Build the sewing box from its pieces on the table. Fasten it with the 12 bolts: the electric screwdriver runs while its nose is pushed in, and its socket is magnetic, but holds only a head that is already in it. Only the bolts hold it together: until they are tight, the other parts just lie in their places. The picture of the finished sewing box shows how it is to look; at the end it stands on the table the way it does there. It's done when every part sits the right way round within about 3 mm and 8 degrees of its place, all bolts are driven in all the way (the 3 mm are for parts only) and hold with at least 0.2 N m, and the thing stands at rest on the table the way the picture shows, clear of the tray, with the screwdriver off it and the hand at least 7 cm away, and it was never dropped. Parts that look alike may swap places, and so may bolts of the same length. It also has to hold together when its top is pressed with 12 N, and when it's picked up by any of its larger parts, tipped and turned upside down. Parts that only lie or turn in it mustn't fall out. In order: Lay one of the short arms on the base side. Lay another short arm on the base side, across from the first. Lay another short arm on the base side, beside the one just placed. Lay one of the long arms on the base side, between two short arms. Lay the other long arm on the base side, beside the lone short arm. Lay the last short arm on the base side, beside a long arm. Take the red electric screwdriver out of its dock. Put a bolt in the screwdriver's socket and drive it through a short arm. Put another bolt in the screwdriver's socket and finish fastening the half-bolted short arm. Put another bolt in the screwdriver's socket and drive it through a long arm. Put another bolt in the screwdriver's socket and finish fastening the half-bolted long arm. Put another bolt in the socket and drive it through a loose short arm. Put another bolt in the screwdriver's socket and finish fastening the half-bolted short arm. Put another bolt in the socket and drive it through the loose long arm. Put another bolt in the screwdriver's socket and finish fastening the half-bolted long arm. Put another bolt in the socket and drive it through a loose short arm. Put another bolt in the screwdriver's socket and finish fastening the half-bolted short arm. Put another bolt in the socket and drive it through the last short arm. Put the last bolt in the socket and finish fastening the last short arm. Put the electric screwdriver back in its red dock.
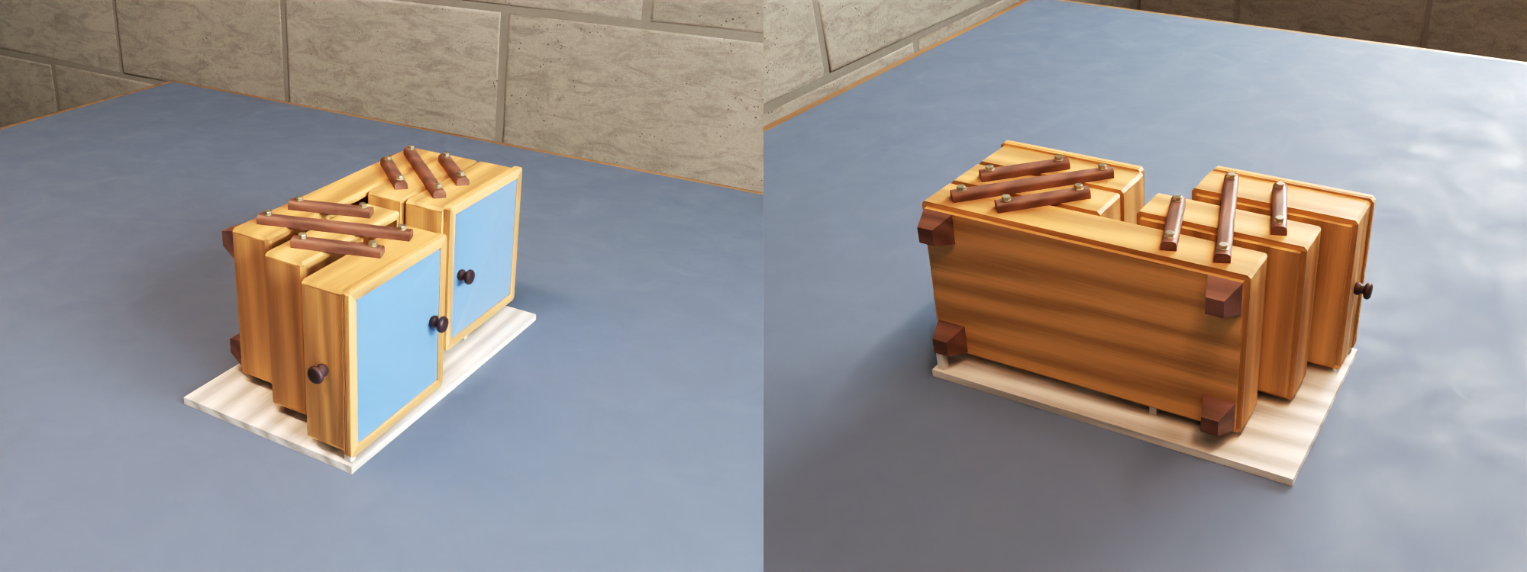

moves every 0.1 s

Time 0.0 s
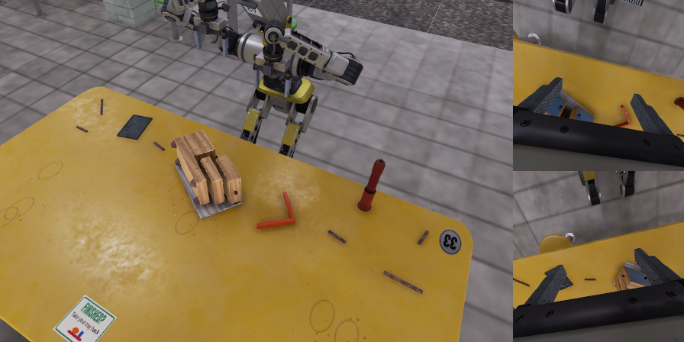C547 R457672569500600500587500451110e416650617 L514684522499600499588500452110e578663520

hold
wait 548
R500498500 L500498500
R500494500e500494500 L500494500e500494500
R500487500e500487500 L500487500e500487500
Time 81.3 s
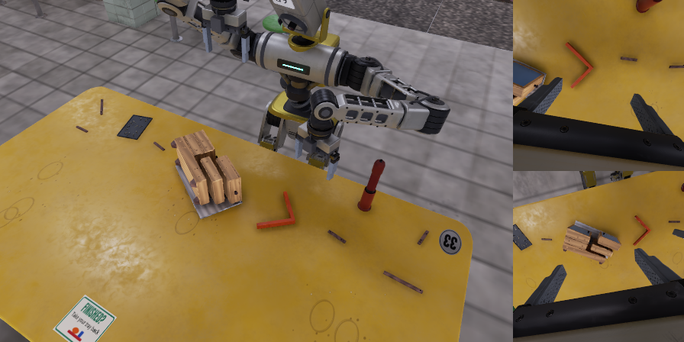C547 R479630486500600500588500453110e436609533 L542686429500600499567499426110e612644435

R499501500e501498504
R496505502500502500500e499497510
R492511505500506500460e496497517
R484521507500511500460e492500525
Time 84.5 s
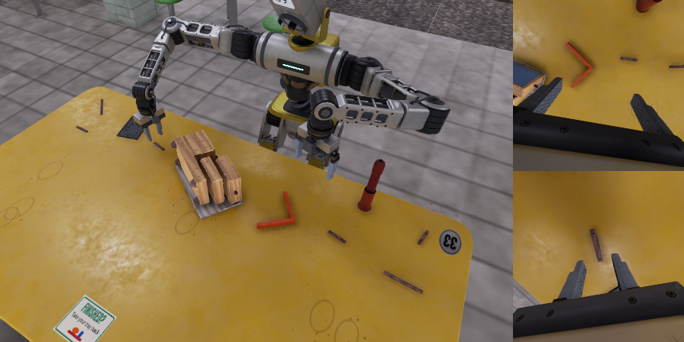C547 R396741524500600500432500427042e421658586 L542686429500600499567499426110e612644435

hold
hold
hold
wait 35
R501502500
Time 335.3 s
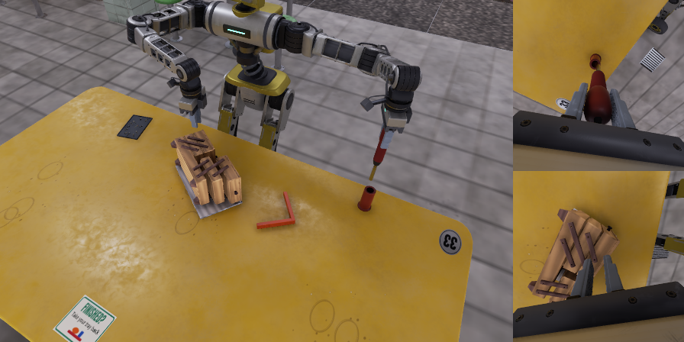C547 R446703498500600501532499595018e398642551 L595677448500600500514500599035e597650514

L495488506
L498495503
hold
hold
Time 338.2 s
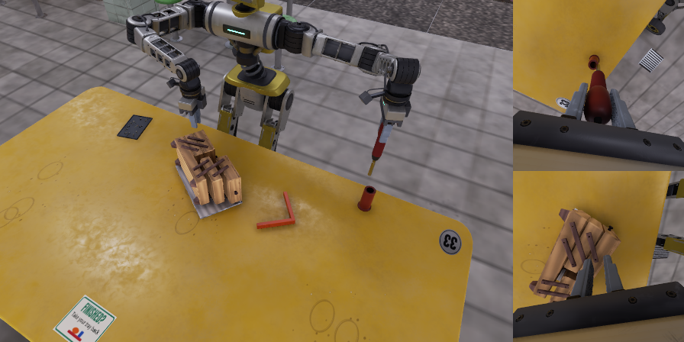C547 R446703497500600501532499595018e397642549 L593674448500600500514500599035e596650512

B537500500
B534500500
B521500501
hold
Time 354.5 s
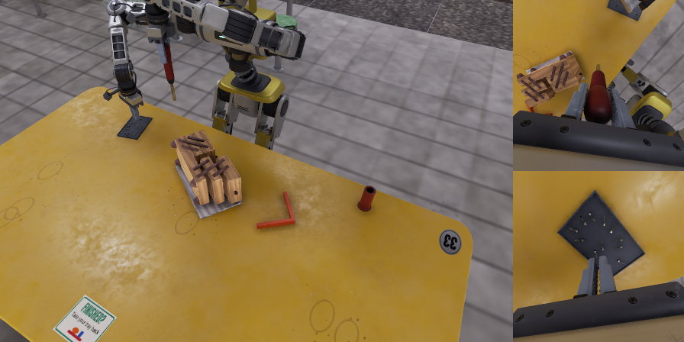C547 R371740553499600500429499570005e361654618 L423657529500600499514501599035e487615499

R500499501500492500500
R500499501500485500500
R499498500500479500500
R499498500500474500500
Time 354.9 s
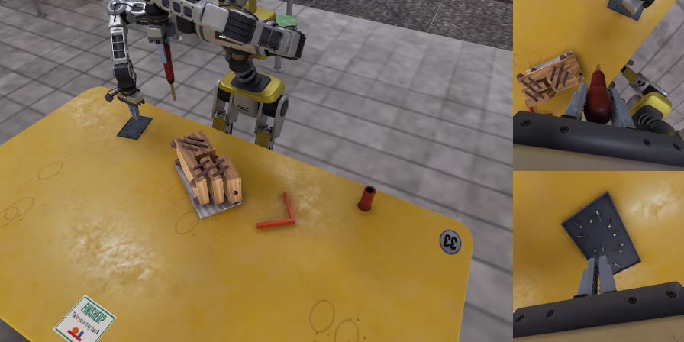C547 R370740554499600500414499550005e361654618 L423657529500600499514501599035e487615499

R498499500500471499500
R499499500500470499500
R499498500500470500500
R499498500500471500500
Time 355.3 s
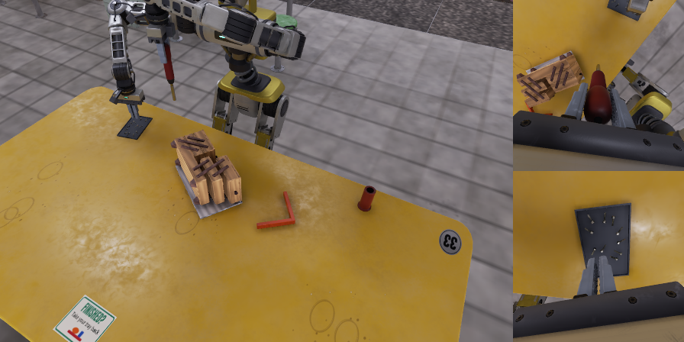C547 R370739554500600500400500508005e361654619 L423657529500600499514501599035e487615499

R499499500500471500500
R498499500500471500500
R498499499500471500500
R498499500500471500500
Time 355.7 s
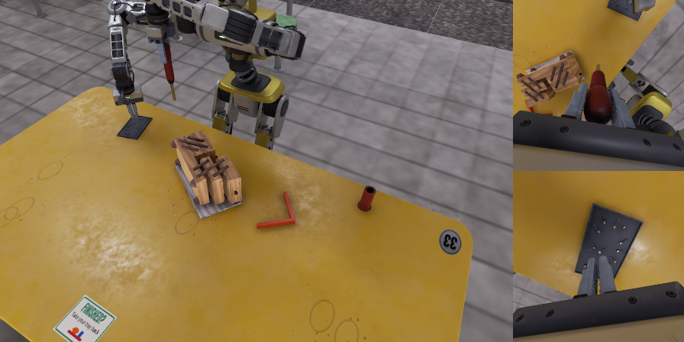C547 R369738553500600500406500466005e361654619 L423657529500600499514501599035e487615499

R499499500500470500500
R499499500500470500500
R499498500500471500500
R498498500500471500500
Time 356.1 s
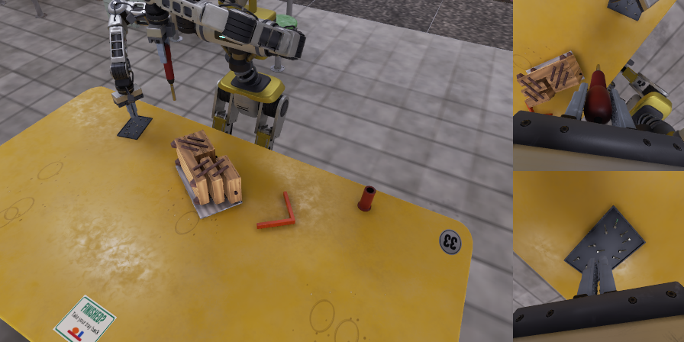C547 R369738553500600500429500429005e361654619 L423657529500600499514501599035e487615499

R498498500500470500500
R498499500500470500500
R499499500500471500500
R499499500500471500500
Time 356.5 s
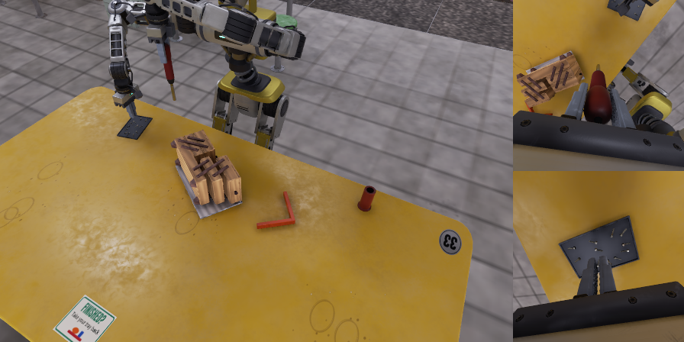C547 R368737553500600500466500406005e361654620 L423657529500600499514501599035e487615499

R499499500500471500500
R498499500500471500500
R498499499500470500500
R499499499500470500500e500496499
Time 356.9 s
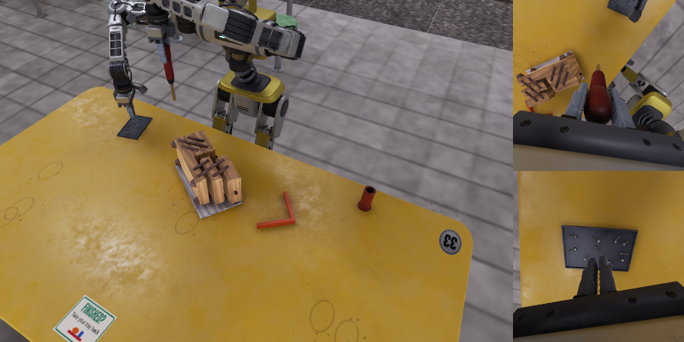C547 R367737553500600500509500400005e361654620 L423657529500600499514501599035e487615499

R499498500500470500500
R499499500500471500500
R499501500500472500500
R498503500500476500500
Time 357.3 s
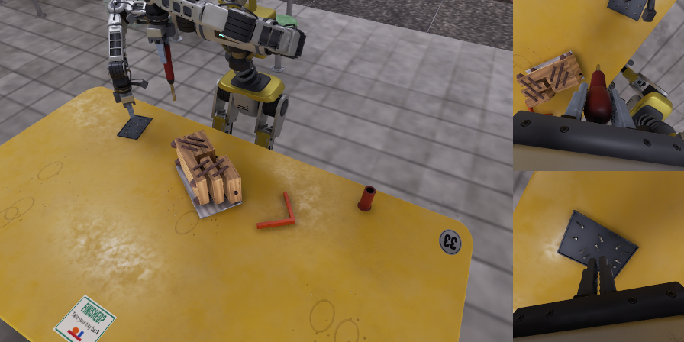C547 R367737553500600500549500413005e361654619 L423657529500600499514501599035e487614498

R498506500500482500500
R500508500500490500500
R501507500500496500500
R500504500
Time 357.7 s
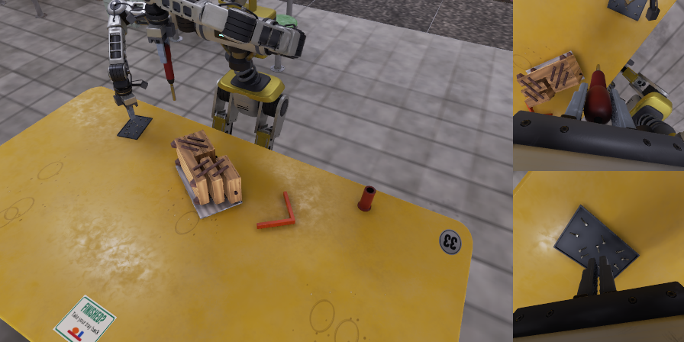C547 R367740553500600500561500420005e361654618 L423657529500600499514501599035e487614499

hold
R500500500
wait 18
R500499500 L500498500
Re501505503 Le500504502
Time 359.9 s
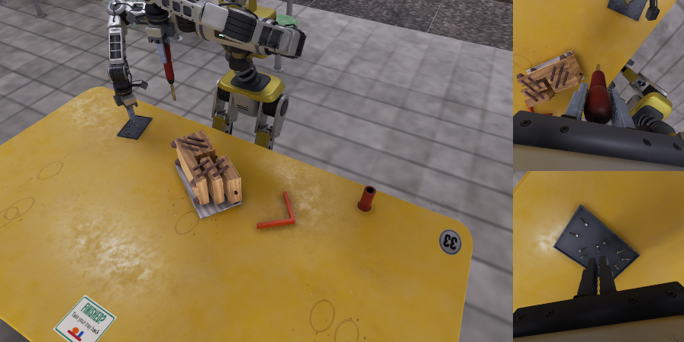C547 R366740553500600500560500420005e361654618 L422656529500600499514501599035e487614499

R500500500
Re501508503 L500500501
hold
hold
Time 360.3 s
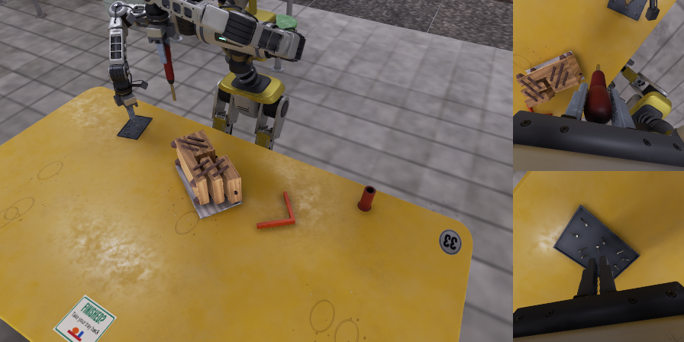C547 R367740553500600500560500420005e361657620 L422657529500600499514501599035e487616499

hold
hold
hold
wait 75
R500504500
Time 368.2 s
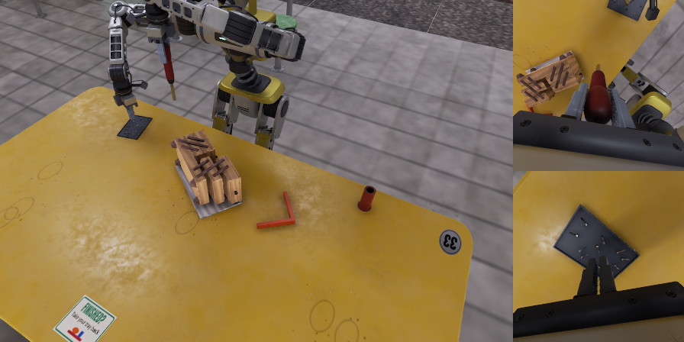C547 R366740553500600500560500420005e361657619 L422657529500600499514501599035e487616499

R500508500
R500514499
R500519499
R499520499
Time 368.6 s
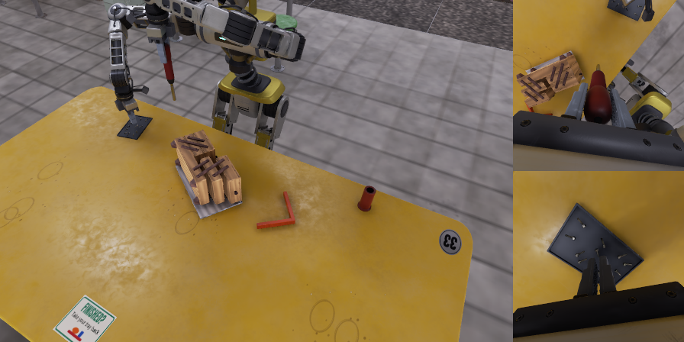C547 R366747553500600500560500420005e360658617 L422657529500600499514501599035e487616499

R498518499
R499513499
R500509500
R500505500
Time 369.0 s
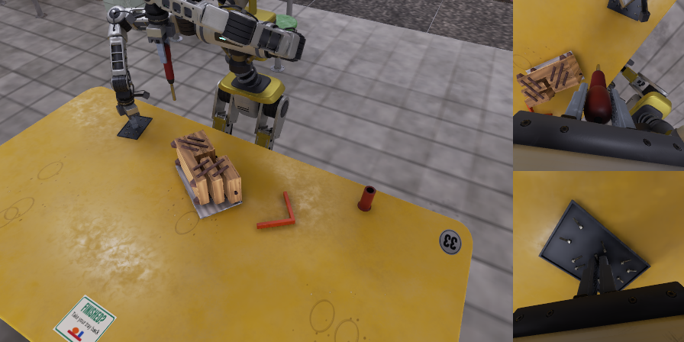C547 R366752553500600500560500420005e360660614 L422657529500600499514501599035e487616499

R500504500
hold
R500501501
R500501501500500500494
hold
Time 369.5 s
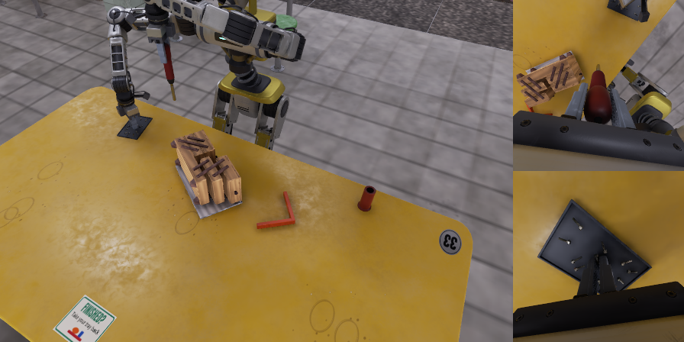C547 R366752553500600500560500420002e360660614 L423657529500600499514501599035e487616499

hold
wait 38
R500499500
R500495501
R501489500
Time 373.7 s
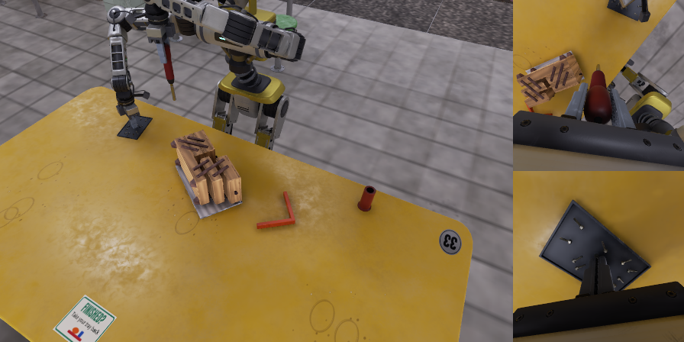C547 R366751553500600500560500420002e360660614 L422657529500600499514501599035e487616499

R503482499500500498500
R509478497502501494500
R518478494505503488500
R527480490507505483500
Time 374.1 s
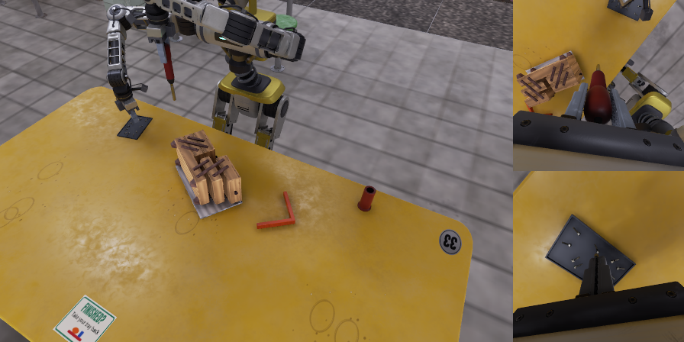C547 R371742551512599504558496418002e360658615 L422657529500600499514501599035e487616499

R534480487508506478500
R539480486510506474500e496499473
R540481485511506473500
R540481484512506474500
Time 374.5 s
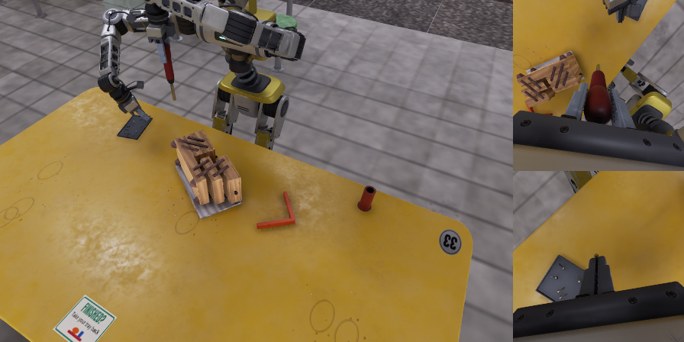C547 R388734545548586516547490412002e358658604 L422657529500600499514501599035e487615499

R540479483512506473500
R540478483512506473500
R539479484513505474500
R539479484514504474500e504512470
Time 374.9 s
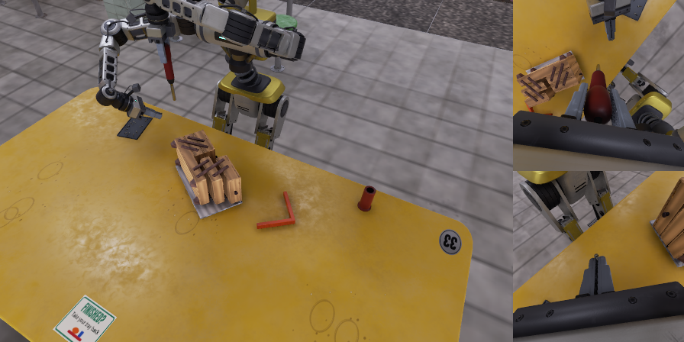C547 R405725538578558525536491407002e359663592 L422657529500600499514501599035e487615499

R539477484514504475500
R536477484513503476500
R533478485513502477500
R527484487511502481500
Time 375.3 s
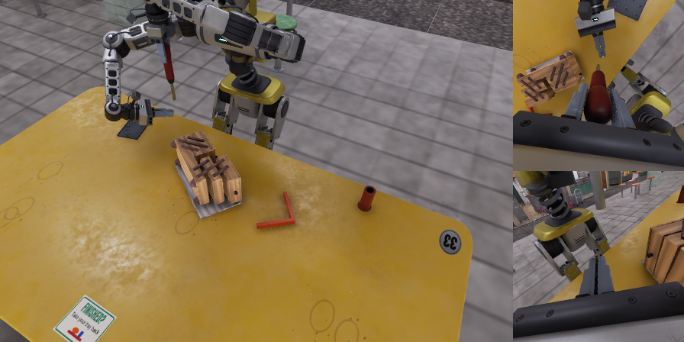C547 R420715531593522530531498405002e362670580 L423657529500600499514501599035e487616500

R519489491508502487500
R511493496504501492500
hold
hold
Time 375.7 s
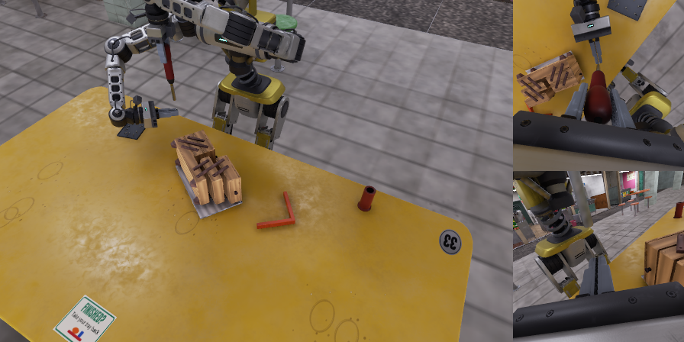C547 R424713529595511529529500404002e364674577 L422657529500600499514501599035e487616500

hold
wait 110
L500501500
L500505501
L500511501
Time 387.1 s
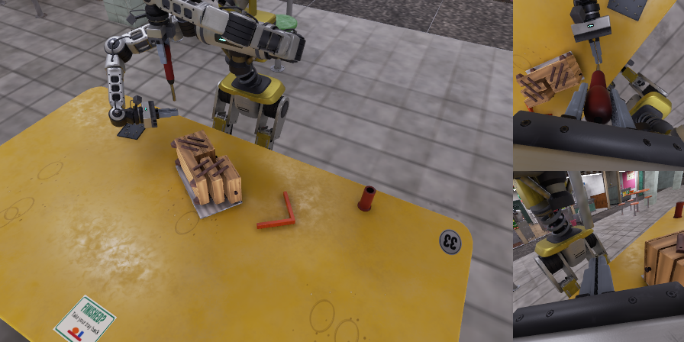C547 R424713529595512529529500404002e364673577 L422658529500600499514501599035e487617500

L500516501
L500517501
L499516501
L500512501
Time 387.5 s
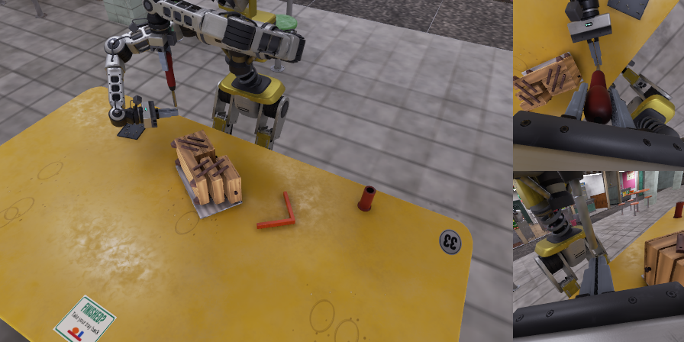C547 R424713529595512529529500404002e364673577 L422665529500600499514501599035e486620498

L500508501
L500505500
L500504500
L500506500
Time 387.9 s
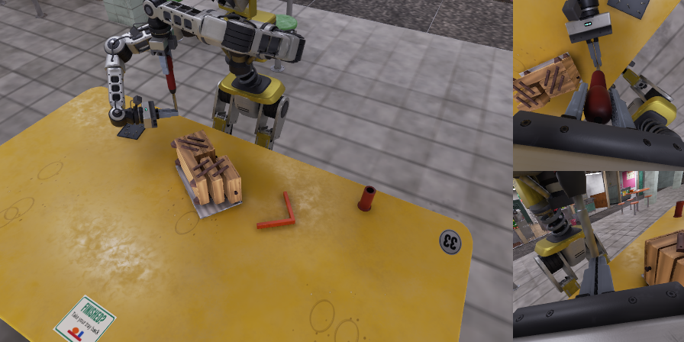C547 R423713529595512529529500404002e364673577 L422668530500600499514501599035e486621497

L500508500
L500508500
L500507499
hold
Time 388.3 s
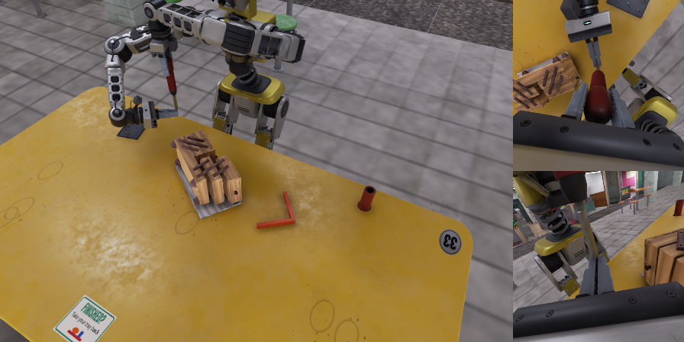C547 R423714529595513529529500404001e364673577 L422670530500600500514500599035e486622497

L500504499
L500502501
L500501501
L500500501
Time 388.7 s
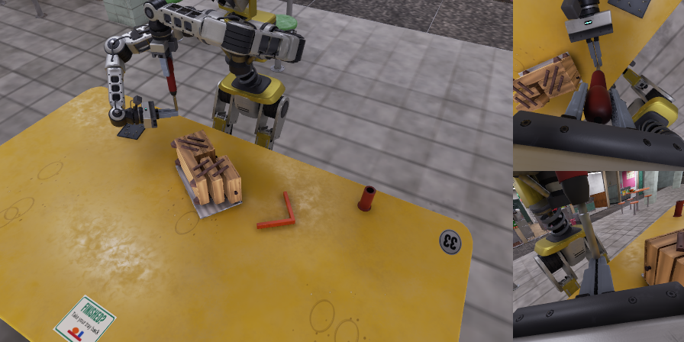C547 R423713529595512529529500404002e364673577 L422670529500600499514501599035e486622497

L500498500
L500498500
L499499500
hold
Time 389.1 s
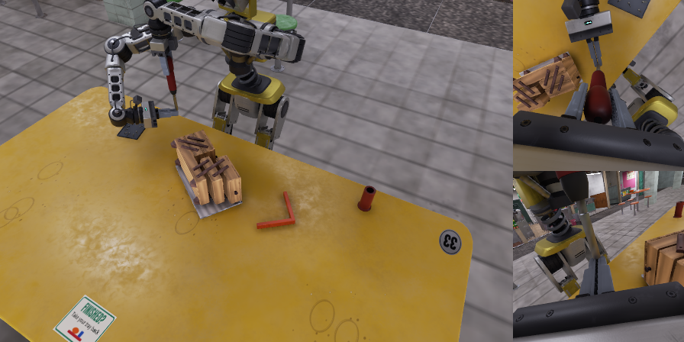C547 R424713529595512529529500404002e364673577 L422669529500600499514501599035e486621497

R500499500
hold
hold
hold
hold
hold
hold
hold
hold
hold
L500500500
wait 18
R500500500500500500515
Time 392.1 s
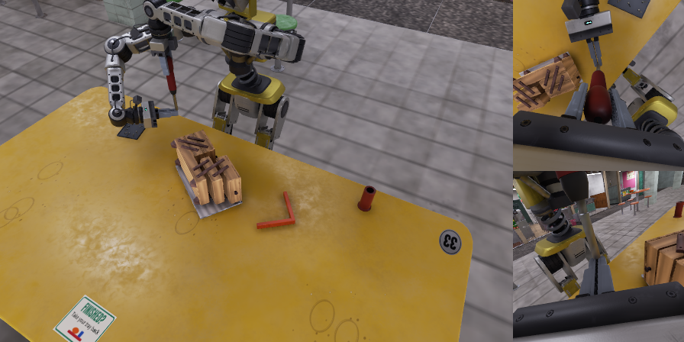C547 R423713529595512529529500404002e364673577 L422668529500600499514501599035e486621497

R500500500500500500512
hold
hold
hold
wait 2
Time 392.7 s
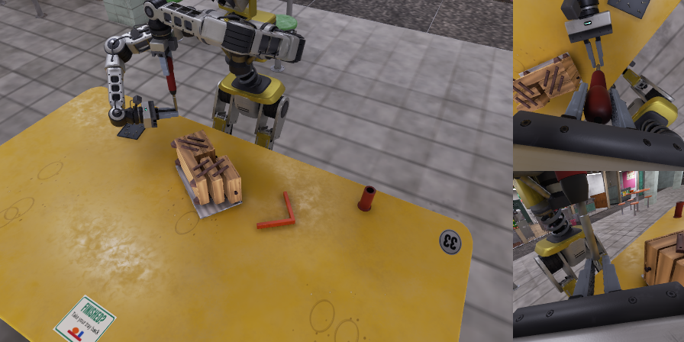C547 R423713529595512529529500404014e364673577 L422669529500600499514501599035e486621497

R496500499 L500497501
R491500498501500500500 L500494501
R486502498502501502500 L501491500
R482504499505502506500 L502489497
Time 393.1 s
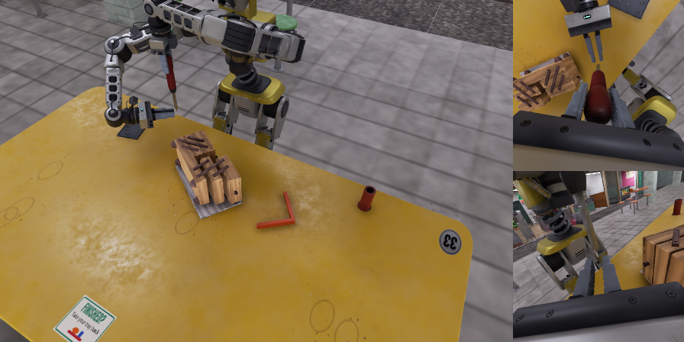C547 R419714528595513528528503404014e364673577 L423666529500600499514501599035e486621497

R481507503509504511500e496487506 L506489489
R483508508513505516500 L512491480
R485509513515506520500 L518496469
R486510515517507522500 L523500461
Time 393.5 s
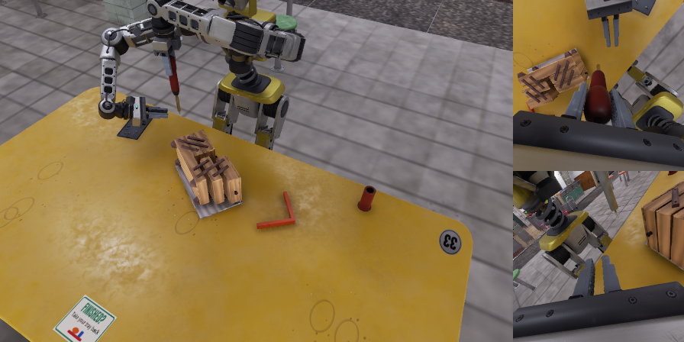C547 R412717532591531525517527405014e361667581 L428664519499600499514501599035e492620492

R485510516518508523500 L526501457
R485510516517509522500 L527501456
R485510516516511522500 L527501456
R485510516515512522500e496482520 L527500456
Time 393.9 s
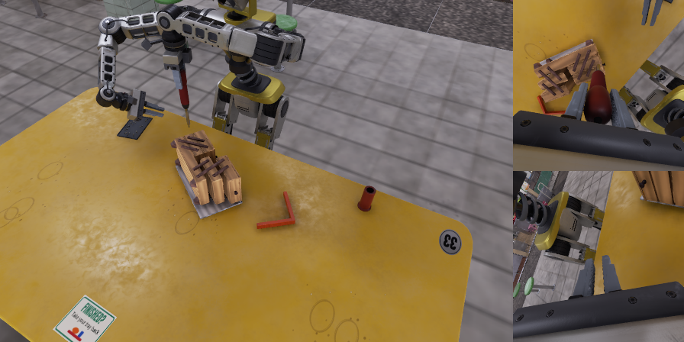C547 R405722539581554523490552415014e359660590 L440665500500600499514501599035e507623483

R485509516514514522500 L527499455500500500500e534506487
R484509516514516522500 L528500455
R484510516513517521500 L527500455
R484511516512518521500 L526501455
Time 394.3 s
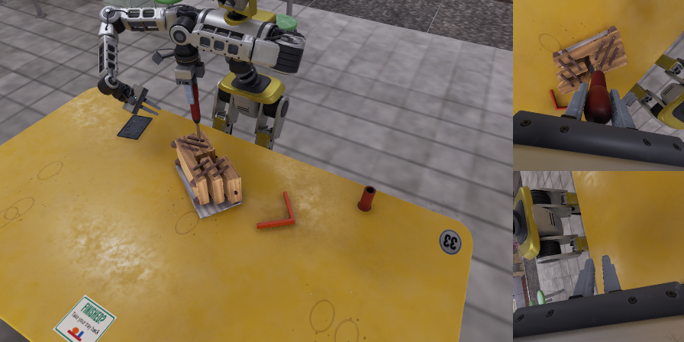C547 R399726546565573518454558433014e358654599 L451665481500600499514501599035e520626478

R483510515511519521500 L526500455
R483510515509520520500 L527500456
R484509516508521520500e503503528 L527500456
R484508516507521520495 L525500458
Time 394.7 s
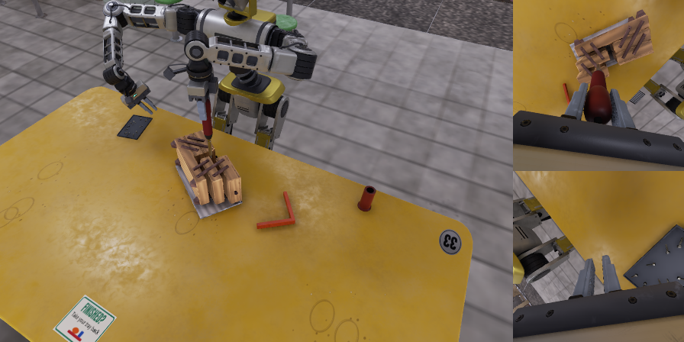C547 R391730553545588512421546459014e359653611 L463666462500600500514500599035e530630476

R483507516506522519500 L521502464500500500500
R483507515504523518500 L516504472e509502499
R483508515502524517500 L510505483
R483507515501524517500 L504503492
